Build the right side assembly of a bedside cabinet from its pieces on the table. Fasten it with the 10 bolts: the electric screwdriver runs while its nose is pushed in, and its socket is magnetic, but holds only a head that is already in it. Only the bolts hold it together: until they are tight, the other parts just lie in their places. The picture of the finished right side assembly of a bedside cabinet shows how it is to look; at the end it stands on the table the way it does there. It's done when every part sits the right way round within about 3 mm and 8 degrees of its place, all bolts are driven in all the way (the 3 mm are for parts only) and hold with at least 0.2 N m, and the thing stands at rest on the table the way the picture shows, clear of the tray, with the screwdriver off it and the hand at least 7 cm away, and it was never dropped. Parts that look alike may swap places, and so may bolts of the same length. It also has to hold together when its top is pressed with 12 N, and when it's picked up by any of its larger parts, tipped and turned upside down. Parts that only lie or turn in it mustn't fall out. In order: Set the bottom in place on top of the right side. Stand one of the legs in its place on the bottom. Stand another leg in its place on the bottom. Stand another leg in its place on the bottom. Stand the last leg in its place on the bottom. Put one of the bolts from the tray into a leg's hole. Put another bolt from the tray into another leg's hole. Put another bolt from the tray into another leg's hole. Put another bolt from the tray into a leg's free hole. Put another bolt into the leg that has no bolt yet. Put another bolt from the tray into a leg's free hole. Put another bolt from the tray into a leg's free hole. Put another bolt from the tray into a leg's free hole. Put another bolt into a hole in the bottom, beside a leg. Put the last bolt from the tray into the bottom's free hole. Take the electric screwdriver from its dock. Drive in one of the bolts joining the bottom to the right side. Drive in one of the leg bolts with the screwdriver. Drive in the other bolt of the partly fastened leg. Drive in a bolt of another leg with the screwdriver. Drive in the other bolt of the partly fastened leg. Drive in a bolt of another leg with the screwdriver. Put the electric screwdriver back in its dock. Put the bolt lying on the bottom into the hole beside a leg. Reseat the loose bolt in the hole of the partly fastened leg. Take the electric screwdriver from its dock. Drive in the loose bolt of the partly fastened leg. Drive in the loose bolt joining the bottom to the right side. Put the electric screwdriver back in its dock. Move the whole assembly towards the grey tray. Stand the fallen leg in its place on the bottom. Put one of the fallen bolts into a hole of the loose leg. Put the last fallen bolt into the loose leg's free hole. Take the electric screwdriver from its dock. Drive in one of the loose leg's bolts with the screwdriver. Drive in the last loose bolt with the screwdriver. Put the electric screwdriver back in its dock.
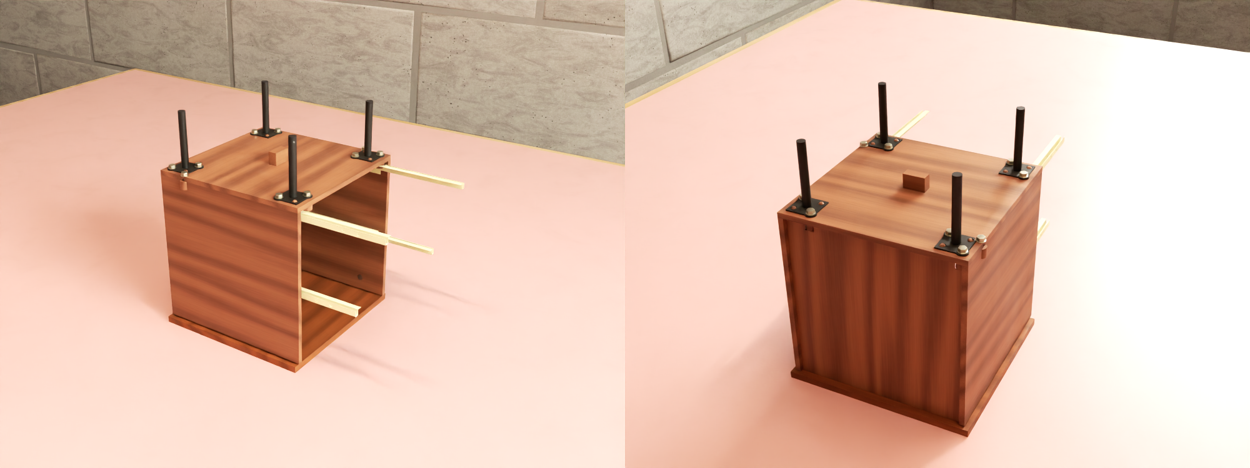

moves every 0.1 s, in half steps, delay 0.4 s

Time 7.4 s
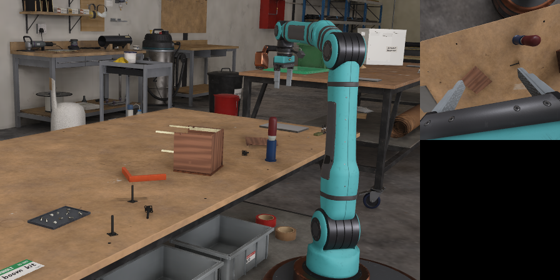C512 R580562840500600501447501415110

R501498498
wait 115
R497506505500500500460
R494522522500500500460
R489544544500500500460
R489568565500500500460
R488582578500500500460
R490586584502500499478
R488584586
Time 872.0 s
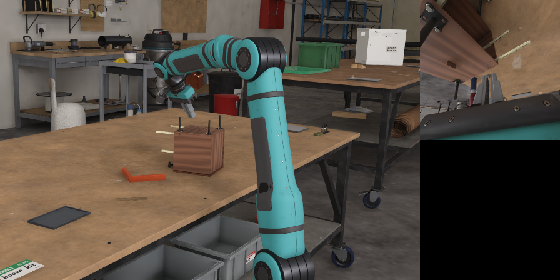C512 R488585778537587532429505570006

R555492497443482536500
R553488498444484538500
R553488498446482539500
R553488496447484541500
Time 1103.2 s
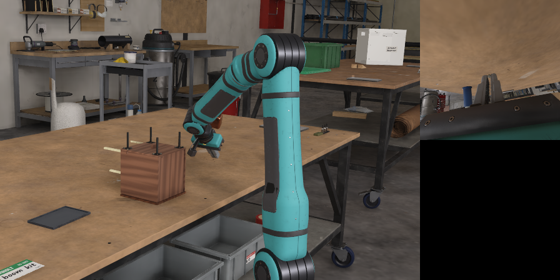C512 R509621771531572561412499547006

R426438394455504527500
R425440392455504527500
R427440391455504527500
R428436389453506525500
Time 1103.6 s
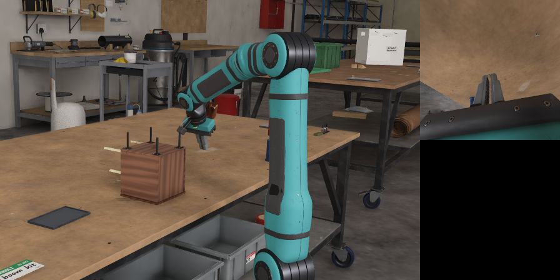C512 R498611754519589541413496549006

R428436389453506525500
R430434388453504525500
R431434390455504525500
R432436394455504525500
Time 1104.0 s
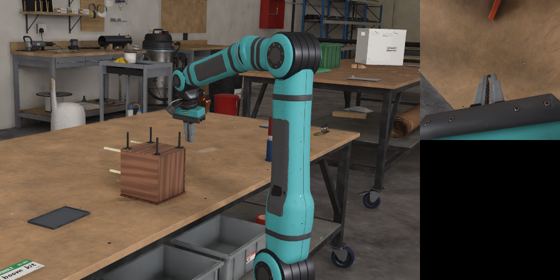C512 R485600736504599517415495552006

R432442400454504523500
R437468412460504519500
R446500423469504515500
R460530445482502509500
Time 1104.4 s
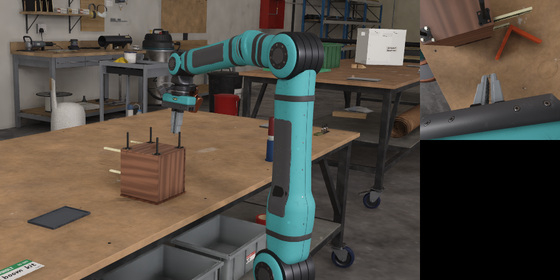C512 R472589718489599490417496555006

R475544463
R489538482
R498522492
R501506496
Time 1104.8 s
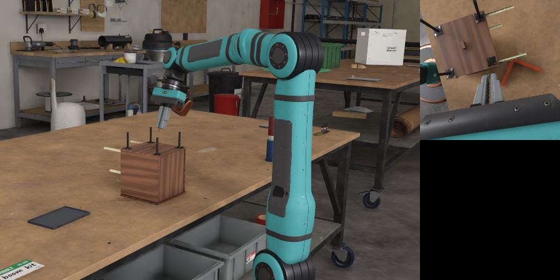C512 R461585704478593470418499558006

hold
hold
hold
hold
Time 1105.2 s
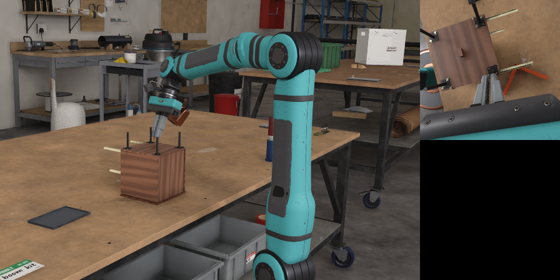C512 R459591700477592468418500558006

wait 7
R501500498
R502504499498500501500
R500506500
R501508502498500499500
R500508500
R500508500
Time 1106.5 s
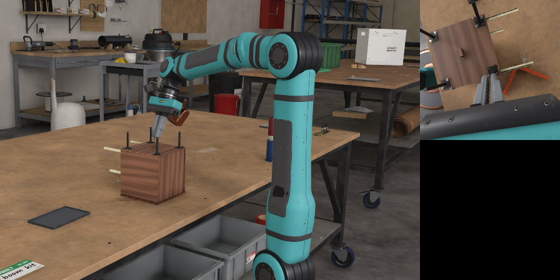C512 R459591700477592468418500558006

R499508498
R501498498
R499498498
hold
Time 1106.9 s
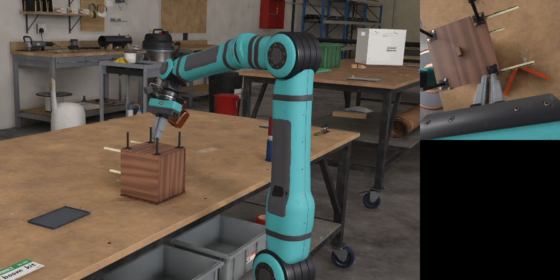C512 R459593701477592467418501558006

hold
hold
hold
hold
hold
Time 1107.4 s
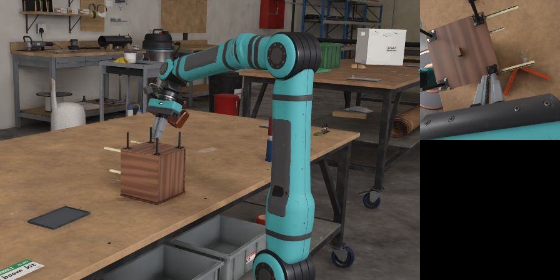C512 R458593701478592467418501558006

R500498500
hold
R499500498
R499500496
hold
R500500494
R503498495
R505500495
hold
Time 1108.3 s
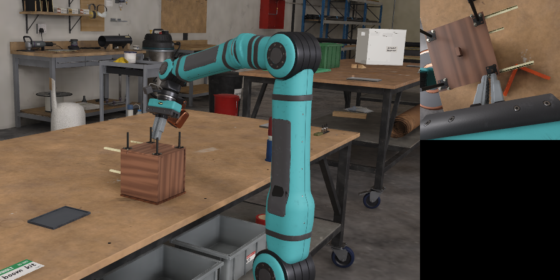C512 R458593701477592467418501558006

R504498499
hold
R502498501
R501500502
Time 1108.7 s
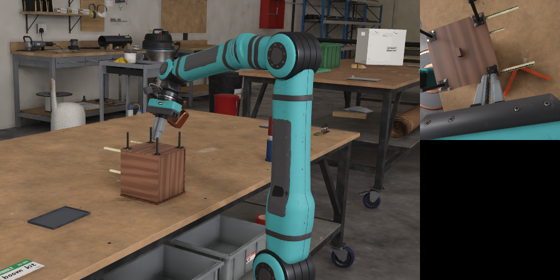C512 R458593700477592467418501558006

hold
R499500502
R498500501
R499500498
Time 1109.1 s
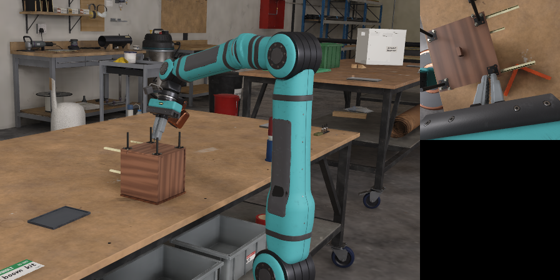C512 R459593700477592467418501558006

R501500498
hold
hold
hold
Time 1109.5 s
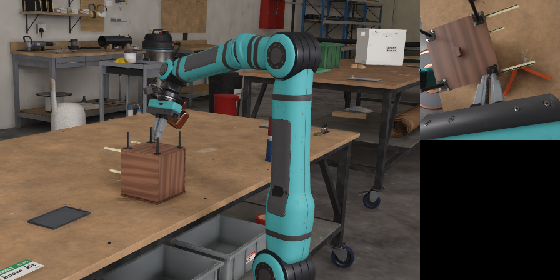C512 R458593701478591466418501558006

hold
hold
hold
R501500498
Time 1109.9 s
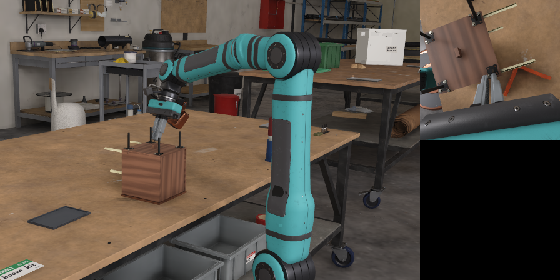C512 R459594701477592467418501558006

hold
R499502496
R499504498
R499506498
hold
R499496498
R499496498
hold
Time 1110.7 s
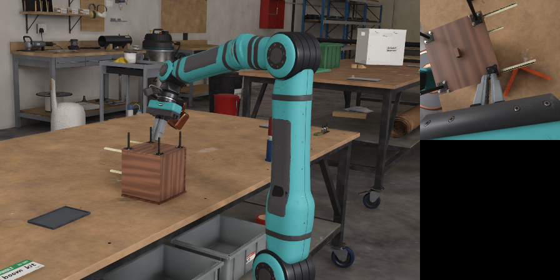C512 R458594701477592467418501558006

hold
hold
hold
hold
